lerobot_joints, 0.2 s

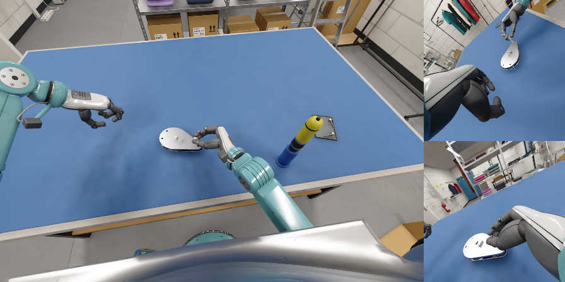R joints -1 8 -28 119 -1 -36 79, 456 -4 836, 35 84 -40, 92 -40 -3, 5, tips 15 38 124, 21 57 125, 4 58 125. L joints 47 39 -21 87 76 -87 -49, 534 265 863, 0 0 -100, -36 93 0, 9, tips 17 -30 107, 18 -64 108, 7 -44 74. Torso joints 256. Base. Head -8 58. Camera 157 -10 1296, 52 -7 -85, -14 -99 0
{"right_j1.pos": -1.1, "right_j2.pos": 7.6, "right_j3.pos": -28.0, "right_j4.pos": 119.4, "right_j5.pos": -1.0, "right_j6.pos": -36.1, "right_j7.pos": 79.3, "right_grip.pos": 5, "right_thumb_x.pos": 14.6, "right_thumb_y.pos": 37.7, "right_thumb_z.pos": 124.4, "right_index_x.pos": 20.7, "right_index_y.pos": 57.1, "right_index_z.pos": 124.7, "right_middle_x.pos": 4.2, "right_middle_y.pos": 57.8, "right_middle_z.pos": 125.3, "left_j1.pos": 47.0, "left_j2.pos": 38.7, "left_j3.pos": -21.3, "left_j4.pos": 87.5, "left_j5.pos": 75.9, "left_j6.pos": -87.1, "left_j7.pos": -48.5, "left_grip.pos": 10, "left_thumb_x.pos": 17.1, "left_thumb_y.pos": -29.6, "left_thumb_z.pos": 106.8, "left_index_x.pos": 17.6, "left_index_y.pos": -64.0, "left_index_z.pos": 107.7, "left_middle_x.pos": 6.6, "left_middle_y.pos": -43.7, "left_middle_z.pos": 74.4, "t1.pos": 256.0, "forward.pos": 0.0, "left.pos": 0.0, "turn_left.pos": 0.0, "pan.pos": -8.1, "tilt.pos": 58.1}

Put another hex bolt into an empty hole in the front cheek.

{"right_j1.pos": -1.1, "right_j2.pos": 7.6, "right_j3.pos": -28.0, "right_j4.pos": 119.5, "right_j5.pos": -1.0, "right_j6.pos": -36.1, "right_j7.pos": 79.3, "right_grip.pos": 0, "right_thumb_x.pos": 14.1, "right_thumb_y.pos": 40.5, "right_thumb_z.pos": 123.0, "right_index_x.pos": 20.5, "right_index_y.pos": 56.4, "right_index_z.pos": 124.5, "right_middle_x.pos": 3.9, "right_middle_y.pos": 56.4, "right_middle_z.pos": 124.5, "left_j1.pos": 47.0, "left_j2.pos": 38.7, "left_j3.pos": -21.3, "left_j4.pos": 87.5, "left_j5.pos": 75.9, "left_j6.pos": -87.1, "left_j7.pos": -48.5, "left_grip.pos": 10, "left_thumb_x.pos": 17.1, "left_thumb_y.pos": -30.0, "left_thumb_z.pos": 105.9, "left_index_x.pos": 17.4, "left_index_y.pos": -64.1, "left_index_z.pos": 108.1, "left_middle_x.pos": 6.6, "left_middle_y.pos": -43.7, "left_middle_z.pos": 73.7, "t1.pos": 256.1, "forward.pos": 0.0, "left.pos": -0.2, "turn_left.pos": 0.0, "pan.pos": -8.0, "tilt.pos": 58.1}
